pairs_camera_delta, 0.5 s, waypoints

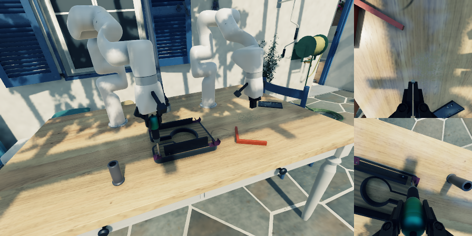R -91 11 616, 8 89 46, -84 31 -45, 36. L 416 -79 867, 19 87 46, -23 -42 88, 2. Camera 487, -8 -89 -46

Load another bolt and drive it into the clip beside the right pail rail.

R: position x=-1 y=+3 z=+2 rotation rx=+0.3 ry=-0.2 rz=+0.3 grip=-36 | L: position x=-105 y=+34 z=-45 rotation rx=-0.8 ry=-1.9 rz=+3.2 grip=-2
